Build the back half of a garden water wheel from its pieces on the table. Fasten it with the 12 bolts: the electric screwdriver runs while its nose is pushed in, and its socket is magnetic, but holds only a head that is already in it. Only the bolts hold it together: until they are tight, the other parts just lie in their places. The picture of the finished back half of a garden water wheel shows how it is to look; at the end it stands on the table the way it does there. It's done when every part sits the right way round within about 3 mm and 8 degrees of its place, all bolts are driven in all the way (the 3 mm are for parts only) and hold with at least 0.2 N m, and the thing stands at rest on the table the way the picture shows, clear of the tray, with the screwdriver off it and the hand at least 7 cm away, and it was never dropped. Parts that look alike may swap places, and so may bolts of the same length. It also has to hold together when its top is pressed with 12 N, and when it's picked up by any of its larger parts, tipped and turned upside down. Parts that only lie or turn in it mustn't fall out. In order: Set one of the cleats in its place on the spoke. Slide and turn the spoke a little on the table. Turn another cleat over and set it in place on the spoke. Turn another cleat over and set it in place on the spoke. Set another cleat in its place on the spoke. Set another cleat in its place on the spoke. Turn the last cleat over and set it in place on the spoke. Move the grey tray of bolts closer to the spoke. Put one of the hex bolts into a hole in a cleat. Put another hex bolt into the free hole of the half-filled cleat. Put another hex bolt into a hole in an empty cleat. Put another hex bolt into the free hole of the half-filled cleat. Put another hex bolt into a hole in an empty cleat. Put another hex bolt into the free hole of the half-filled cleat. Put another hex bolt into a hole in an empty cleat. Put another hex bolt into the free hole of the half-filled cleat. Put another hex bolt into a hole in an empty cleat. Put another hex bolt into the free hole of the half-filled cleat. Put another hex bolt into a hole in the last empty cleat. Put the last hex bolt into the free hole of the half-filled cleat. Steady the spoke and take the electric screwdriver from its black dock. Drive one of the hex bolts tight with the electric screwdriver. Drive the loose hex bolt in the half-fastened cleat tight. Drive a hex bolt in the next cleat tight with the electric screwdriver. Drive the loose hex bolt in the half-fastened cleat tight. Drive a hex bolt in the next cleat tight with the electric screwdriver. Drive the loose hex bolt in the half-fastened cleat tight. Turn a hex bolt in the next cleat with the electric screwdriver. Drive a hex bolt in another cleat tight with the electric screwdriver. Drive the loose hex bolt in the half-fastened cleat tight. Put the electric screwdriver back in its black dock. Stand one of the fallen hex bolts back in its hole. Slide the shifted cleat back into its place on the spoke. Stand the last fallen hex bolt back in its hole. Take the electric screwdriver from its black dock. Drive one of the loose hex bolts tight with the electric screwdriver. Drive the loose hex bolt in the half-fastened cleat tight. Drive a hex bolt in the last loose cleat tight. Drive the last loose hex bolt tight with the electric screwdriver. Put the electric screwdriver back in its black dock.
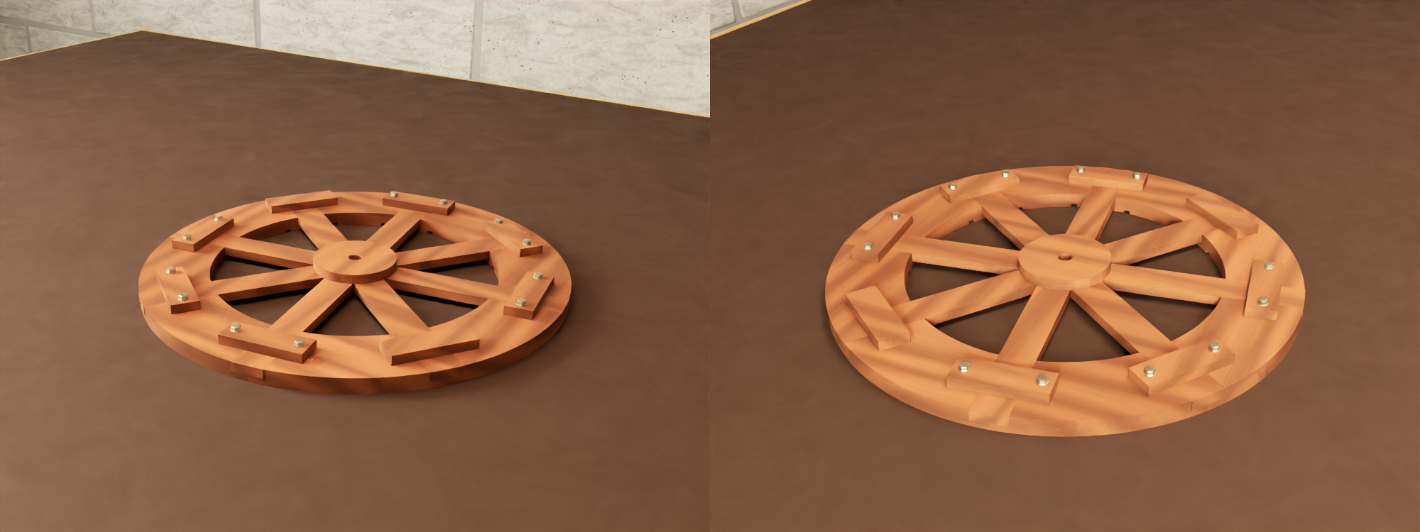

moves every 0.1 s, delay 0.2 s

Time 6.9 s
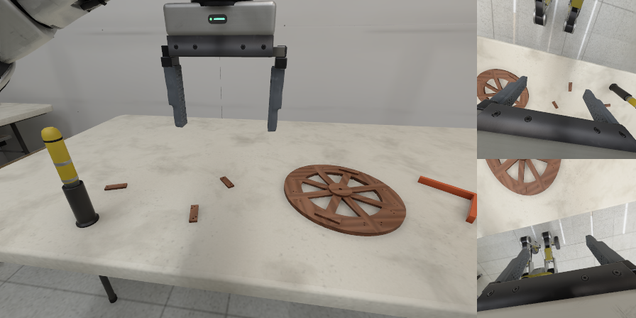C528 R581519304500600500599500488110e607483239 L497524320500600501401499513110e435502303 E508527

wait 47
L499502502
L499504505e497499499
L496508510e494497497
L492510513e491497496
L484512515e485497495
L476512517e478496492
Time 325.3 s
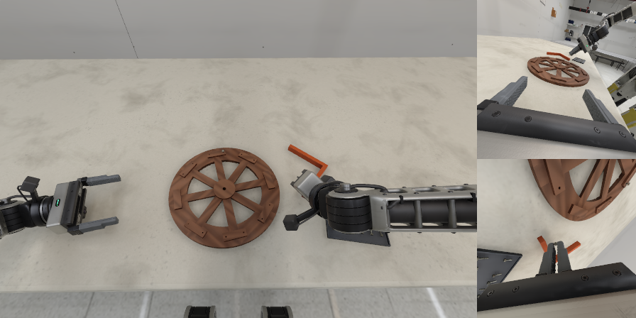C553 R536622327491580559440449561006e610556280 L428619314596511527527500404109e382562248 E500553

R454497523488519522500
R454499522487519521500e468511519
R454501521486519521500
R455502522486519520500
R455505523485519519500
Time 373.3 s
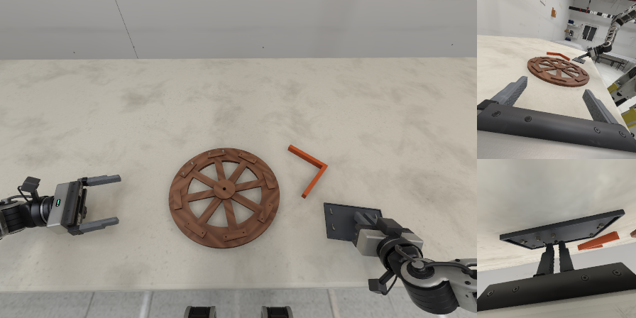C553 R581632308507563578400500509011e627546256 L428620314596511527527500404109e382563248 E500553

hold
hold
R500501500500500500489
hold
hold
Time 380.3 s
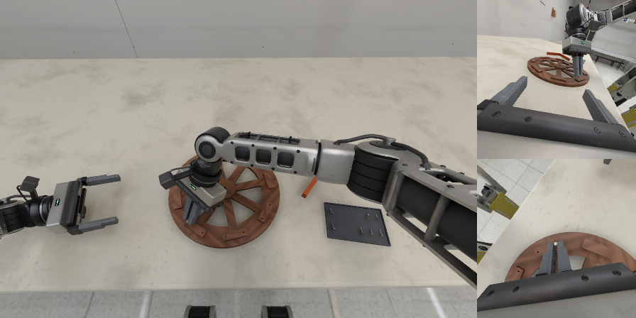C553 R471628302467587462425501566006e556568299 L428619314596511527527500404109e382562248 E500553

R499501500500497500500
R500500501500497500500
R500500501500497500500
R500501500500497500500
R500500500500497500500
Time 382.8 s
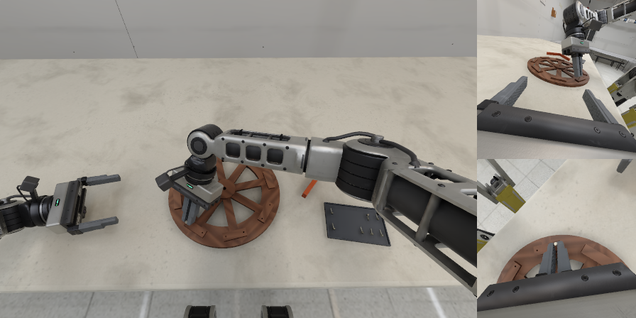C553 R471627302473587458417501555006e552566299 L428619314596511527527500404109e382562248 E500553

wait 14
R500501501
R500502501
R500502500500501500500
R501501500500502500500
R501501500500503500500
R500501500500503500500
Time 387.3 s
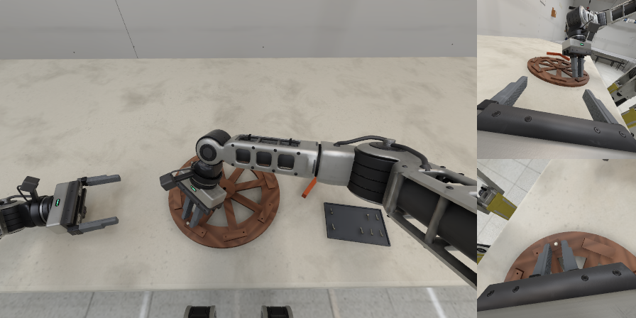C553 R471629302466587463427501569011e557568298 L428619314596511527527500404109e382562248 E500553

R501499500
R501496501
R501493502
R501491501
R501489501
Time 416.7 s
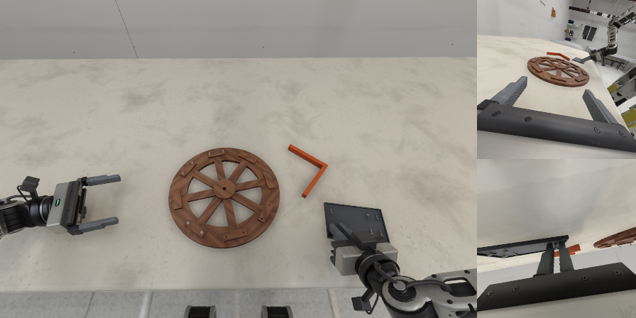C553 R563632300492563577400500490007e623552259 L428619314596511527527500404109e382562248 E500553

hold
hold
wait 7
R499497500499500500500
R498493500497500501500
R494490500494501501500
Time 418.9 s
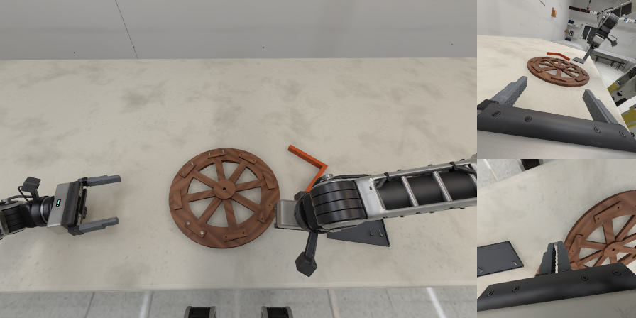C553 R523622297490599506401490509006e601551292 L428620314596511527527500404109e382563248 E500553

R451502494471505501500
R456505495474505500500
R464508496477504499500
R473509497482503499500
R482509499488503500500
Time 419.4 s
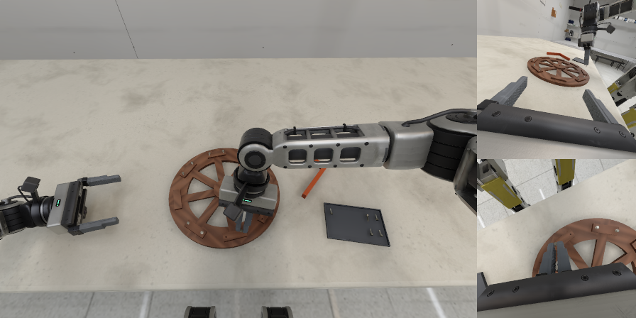C553 R500624295490592462402497520006e575558302 L428620314596511527527500404109e382563248 E500553

R491508500494502500500
R497506500497501500500
hold
hold
hold
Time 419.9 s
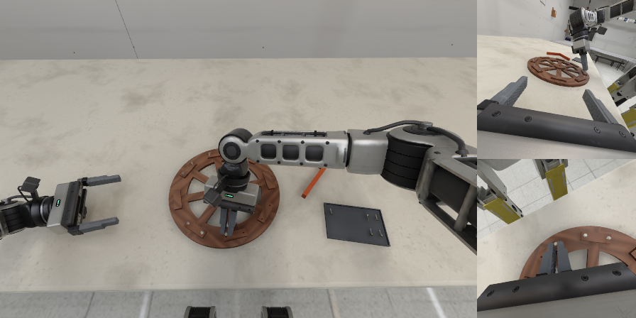C553 R495627294488586450403500523006e568562301 L428620314596511527527500404109e382563248 E500553

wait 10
R500501500500500499500
hold
R499501500500499498500
hold
R500501500
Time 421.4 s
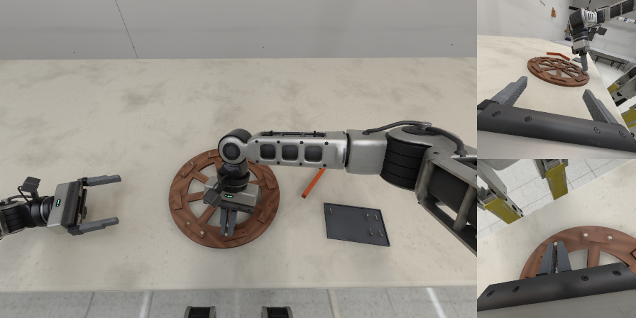C553 R495628294490586451403502523006e567562301 L428620314596511527527500404109e382563248 E500553

R501501500500499500500
R500502499
R499501499500498500500
R499501500500498500500
R500501501500498500500
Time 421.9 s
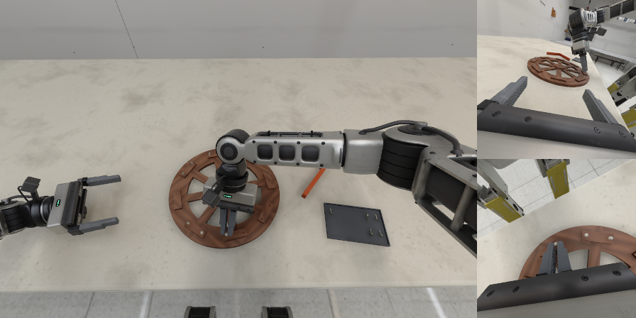C553 R495628294492586450402503521006e566562301 L428620314596511527527500404109e382563248 E500553

R500501500500497500500
R500501499500497500500
R500500500500497500500
R500500500500497500500
R500500500500497500500
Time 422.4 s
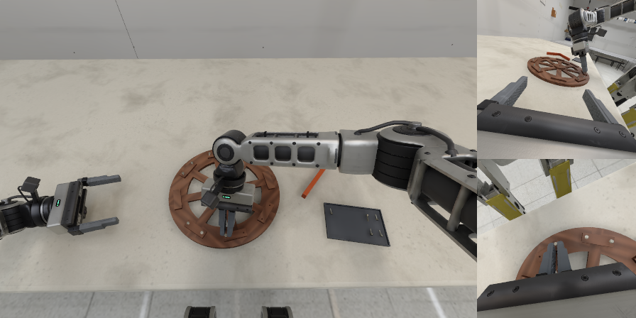C553 R495629294494586450401503516006e564562301 L428620314596511527527500404109e382563248 E500553

R500501499500496500500
R500501500500496500500
R500500500500497500500
R500500500500497500500
R499501500
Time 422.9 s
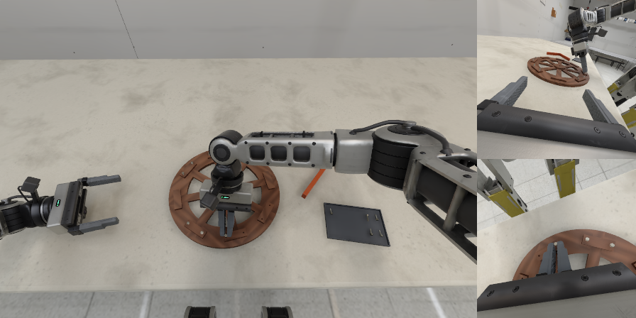C553 R495629294497586450400502510006e562562302 L428620314596511527527500404109e382563248 E500553

R499501500500498500500
R500501500
R500501500500499500500
hold
hold
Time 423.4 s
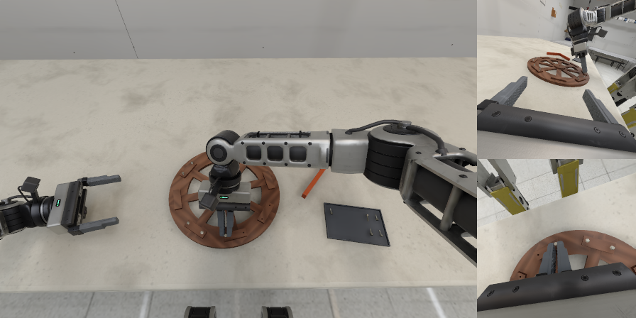C553 R495629294499586450400502506006e561562302 L428620314596511527527500404109e382563248 E500553

hold
hold
R500501500
R500502500
R500503500500500500515
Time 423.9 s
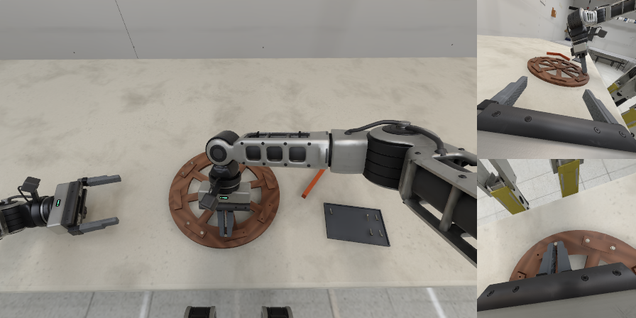C553 R495630294499586450400502506006e561562302 L428620314596511527527500404109e382563248 E500553

R500502500500500500505
R500500500
R500499500
R500497501
R500494501
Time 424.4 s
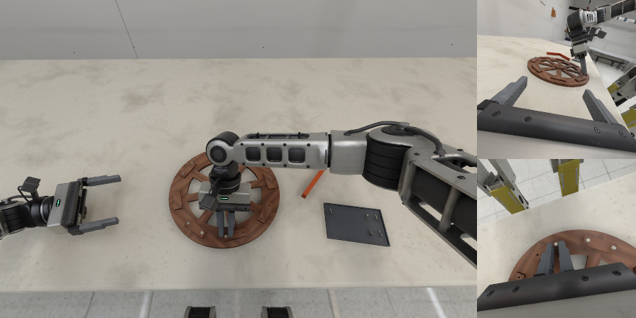C553 R494630294499586450400503506011e561562302 L428620314596511527527500404109e382563248 E500553

R500491501
R500489502
R500488502
R500490501
R500493501
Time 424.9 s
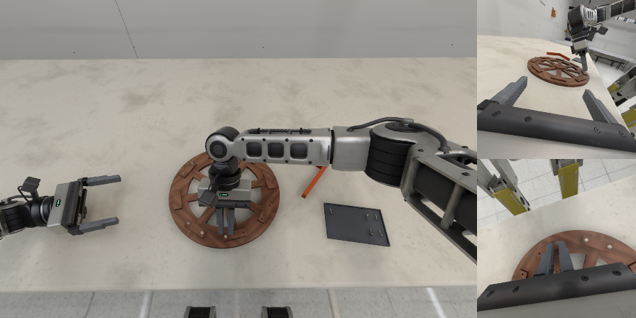C553 R495625295499586450400502506011e562560303 L428620314596511527527500404109e382563248 E500553

hold
hold
hold
hold
hold
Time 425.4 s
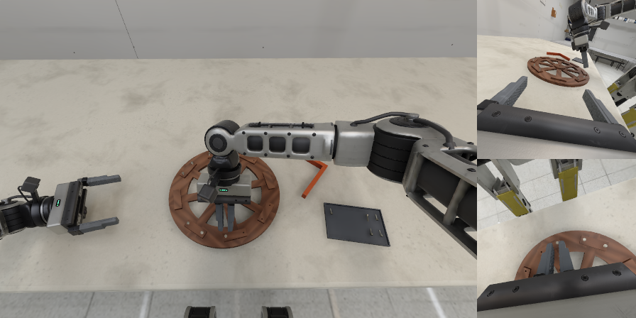C553 R495623295499586450400502506011e562560303 L428620314596511527527500404109e382563248 E500553

hold
hold
hold
hold
hold
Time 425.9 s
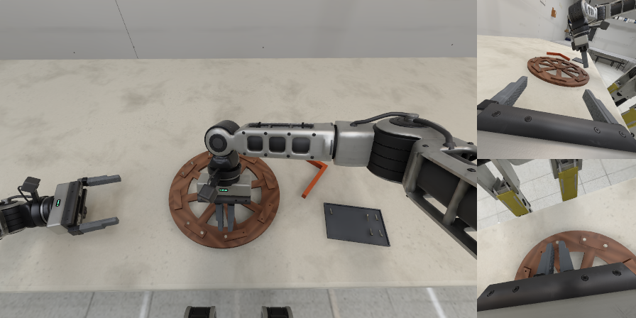C553 R495623295499586450400502506011e562560303 L428620314596511527527500404109e382563248 E500553

hold
hold
R500499500
R502498500501500500500
R507497501505500499500e509492504
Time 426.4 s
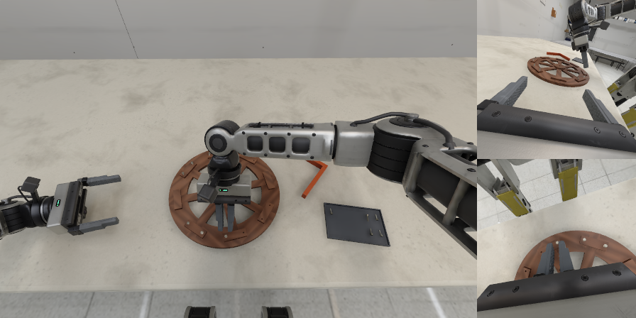C553 R495623295499586450400502506011e562560303 L428620314596511527527500404109e382563248 E500553

R514496502509500499500
R524496504514501498500
R533496506518501498500
R541497507523501497500
R545498506526501497500
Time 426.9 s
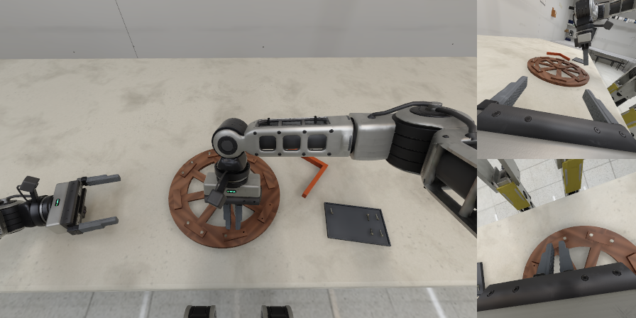C553 R503621297501594465400504507011e574553304 L428619314596511527527500404109e382562248 E500553

R547498504527501497500
R547499503527501497500
R546501504528500497500
R545502506528500497500
R546504506528501498500
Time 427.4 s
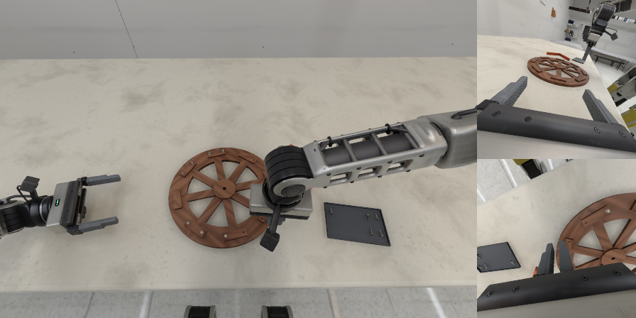C553 R528620299506599515401504511011e596547297 L428619314596511527527500404109e382562248 E500553

R546505506528501498500
R543506506527501498500e530511465
R539507506525501498500e528515460
R532508505521500498500e522514462
R524508504516500499500e515511470
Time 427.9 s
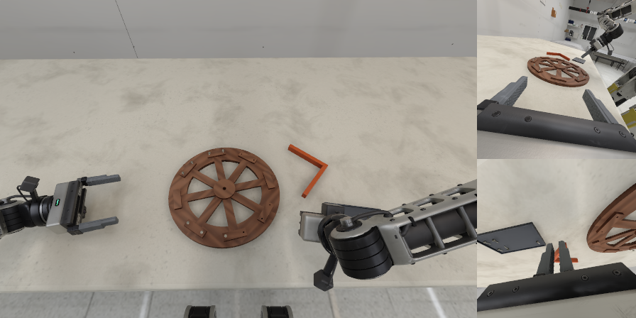C553 R553623302510578561401501515011e613551279 L428619314596511527527500404109e382562248 E500553

R515506503511500499500
R508504502506500499500e505505488
R504502501
hold
hold
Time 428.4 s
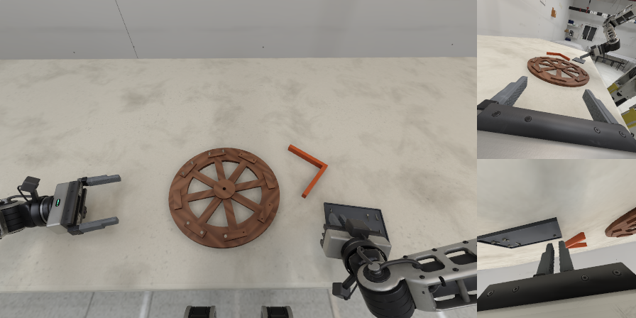C553 R563626304512563577401500515011e618555269 L428619314596511527527500404109e382562248 E500553

hold
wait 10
R500501503500499500500
R501503507500498500500
R502506511500497500500
R502508512500497500500
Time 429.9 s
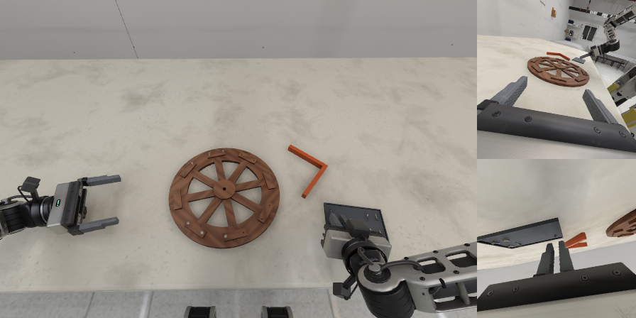C553 R563627305511563577401500514011e618555269 L428620314596511527527500404109e382563248 E500553

R502507511500498500500
R501506509
R501505506
R501503503
R502502502
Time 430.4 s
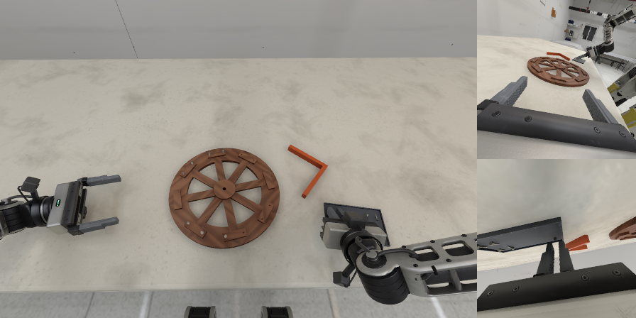C553 R564631311509563577401500511011e618555270 L428620314596511527527500404109e382563248 E500553

R502501501500499500500
R502501500
R502501499500499500500
R501500499500496500500e507498489
R500499500500492500500
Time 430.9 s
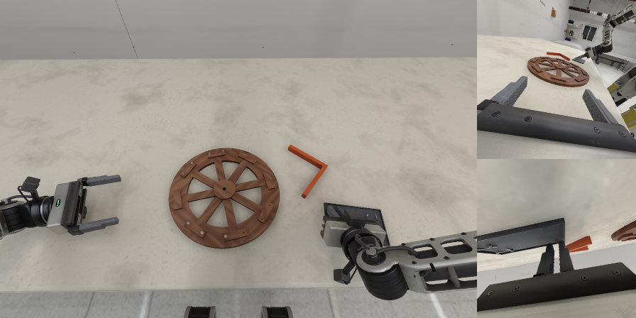C553 R565632311508563578400500510011e618554269 L428620314596511527527500404109e382563248 E500553

R499498500500491500500
R498498500500493500500
R499499499500496500500
R500499500
hold
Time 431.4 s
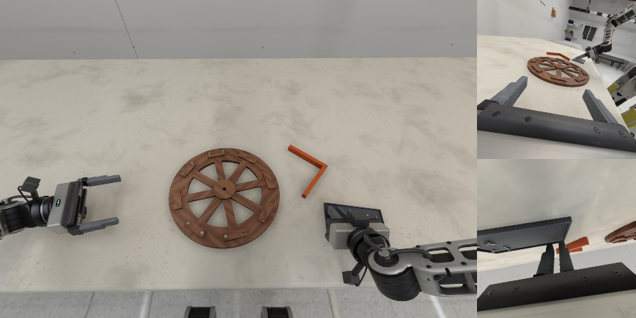C553 R564631311498563578400500497011e622551265 L428620314596511527527500404109e382563248 E500553

hold
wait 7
R500500500500501501500
R500501499500502501500
R500502499500503500500
R500502500500503499500
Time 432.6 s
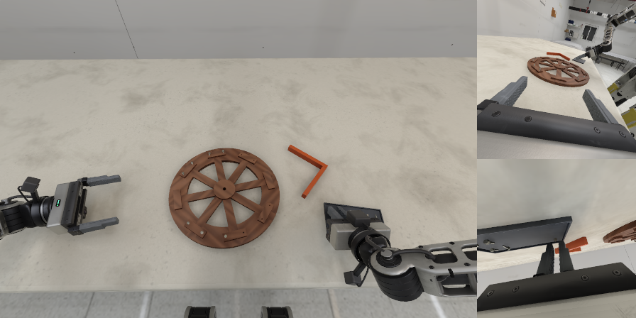C553 R564631311498563578400500498011e622552265 L428620314596511527527500404109e382563248 E500553

R500503500500502500500
R500503500
R500503500
hold
hold
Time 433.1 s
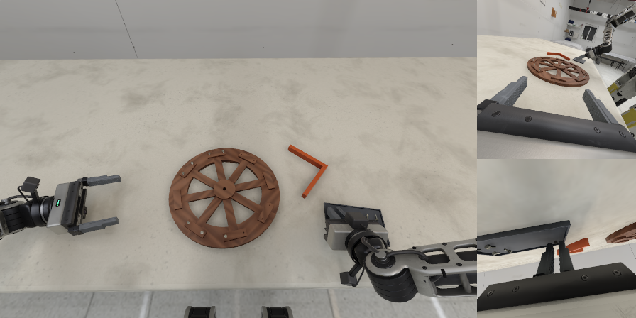C553 R564632311501563578400500501011e620553266 L428620314596511527527500404109e382563248 E500553

R501500500500500500489
hold
hold
hold
hold
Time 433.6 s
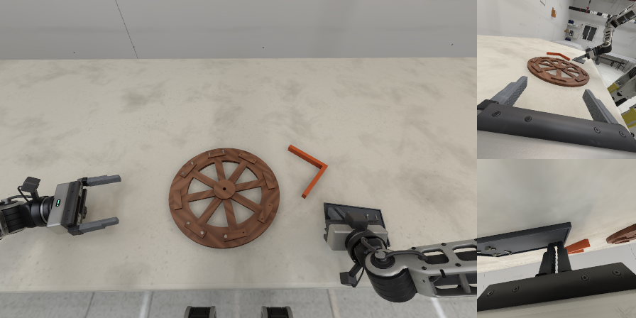C553 R565633311501563578400500501006e620553266 L428620314596511527527500404109e382563248 E500553

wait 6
R499499500
R499497500499500500500
R498495500498501501500
R495492499494502504500
R489488497490503507500
R481487496485504510500
R473488494481506512500
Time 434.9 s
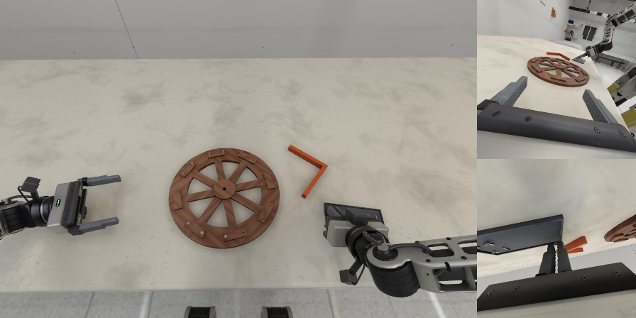C553 R561628310499571570400492506006e622550266 L428620314596511527527500404109e382563248 E500553

R465490492477508513500
R459491490474509514500
R456493488472510514500e481495533
R456496487472510512500
R457498488472511511500
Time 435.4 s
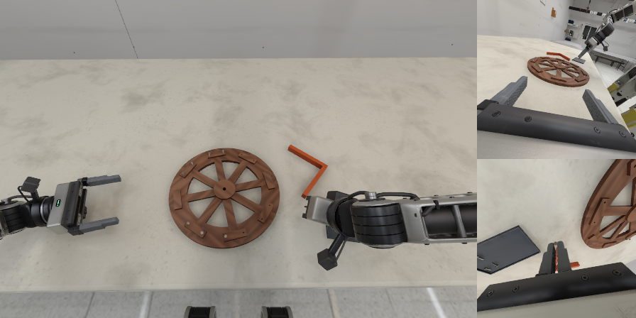C553 R540623305486593532408475530006e616547278 L428620314596511527527500404109e382563248 E500553

R456499489471512510500
R455501489470511508500
R456503489471511507500
R462505490473510506500
R469507492477508504500
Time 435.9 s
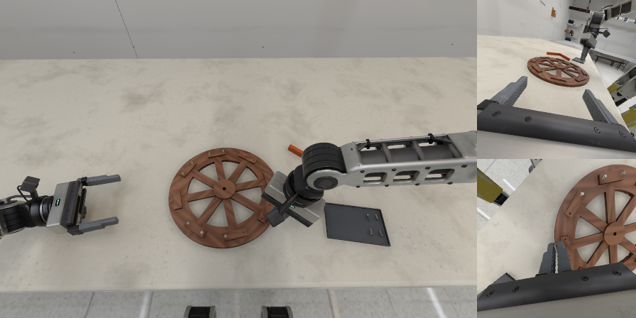C553 R518623300473596489420484557006e600550293 L428619314596511527527500404109e382562248 E500553

R477507494482507503500
R484507495487505502500
R492506497493502501500
R497504500497501500500
hold
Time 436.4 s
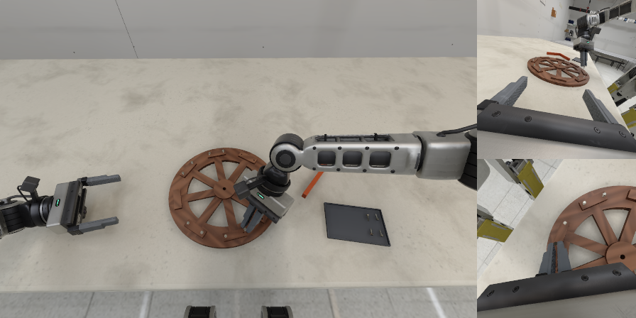C553 R506627297466587464427500568006e590557296 L428619314596511527527500404109e382562248 E500553

R500501500
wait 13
R501501499
R501502499
hold
R500502500500499500500
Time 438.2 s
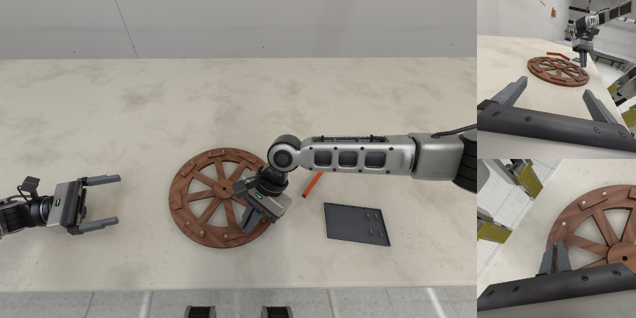C553 R506628296466587463427501569006e590558296 L428619314596511527527500404109e382562248 E500553

R500502500500498500500
hold
R500500500500498500500
R499500500500497500500
R499500500500497500500
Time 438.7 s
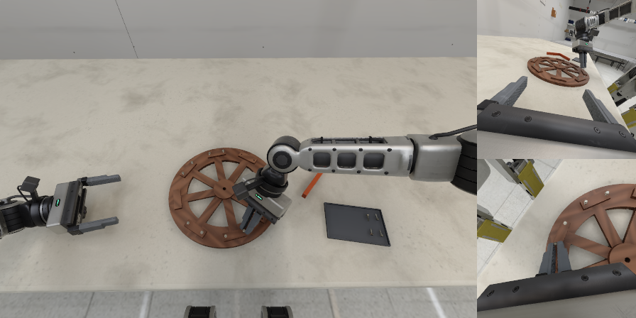C553 R506628296467587462425501567006e589558296 L428619314596511527527500404109e382562248 E500553

R500500501500497500500
R501500501500497500500
R500500500500497500500
R500501499500497500500
R500501500500498500500
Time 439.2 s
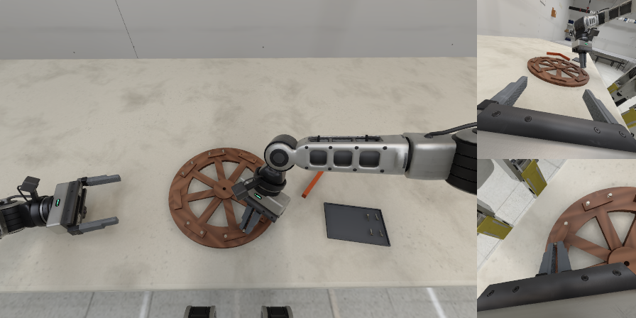C553 R506628297469587460422501562006e588558297 L428619314596511527527500404109e382562248 E500553

R500501500500498500500
R500501500500497500500
R499501500500497500500
R499501500500497500500
R499501500500497500500
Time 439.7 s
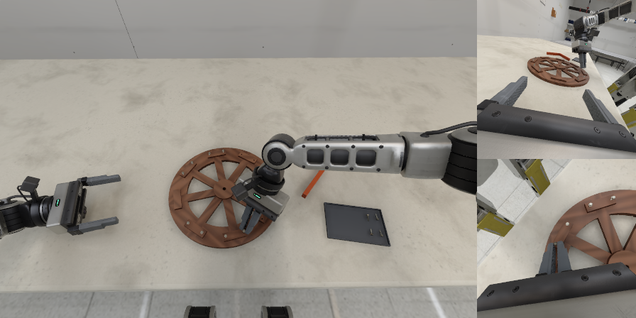C553 R506629297471586459419501558006e586558297 L428619314596511527527500404109e382562248 E500553

R500500500500498500500
R500500500
R500501500500499500500
hold
hold
